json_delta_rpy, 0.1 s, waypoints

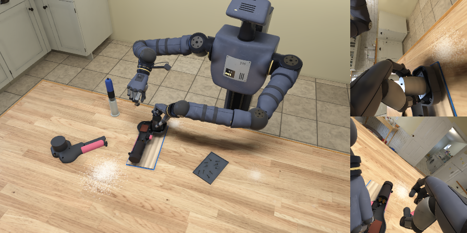R 521 -311 197, 30 4 -95, 94 16 30, 14, tips 17 26 106, 17 68 108, 6 43 74, -10 41 66, -21 39 60. L 477 -256 71, 36 -46 -81, 78 63 -1, 36, tips 15 -21 124, 24 -73 125, 6 -70 125, -10 -43 56, -22 -42 51. Base. Camera 1253 250 1016, -63 -33 -70, -47 88 0

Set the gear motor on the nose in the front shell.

{"right": {"position": {"x": -0.1, "y": 0.3, "z": -0.1}, "rotation": {"roll": 0.1, "pitch": 0.9, "yaw": 0.0}, "grip": 0.14, "thumb": {"thumb_x": 0.0, "thumb_y": 0.1, "thumb_z": -0.1}, "index": {"index_x": 0.0, "index_y": 0.1, "index_z": 0.0}, "middle": {"middle_x": 0.0, "middle_y": 0.0, "middle_z": 0.1}, "little": {"little_x": 0.1, "little_y": 0.0, "little_z": 0.0}}, "left": {"position": {"x": -0.8, "y": 0.6, "z": 1.2}, "rotation": {"roll": -0.4, "pitch": -0.2, "yaw": 1.5}, "grip": 0.00, "thumb": {"thumb_x": 5.2, "thumb_y": -32.0, "thumb_z": -9.9}, "index": {"index_x": -2.5, "index_y": 19.8, "index_z": -5.6}, "middle": {"middle_x": -0.1, "middle_y": 13.5, "middle_z": -5.0}, "ring": {"ring_x": -0.1, "ring_y": -0.2, "ring_z": -0.1}, "little": {"little_x": 0.7, "little_y": 0.8, "little_z": 0.7}}}
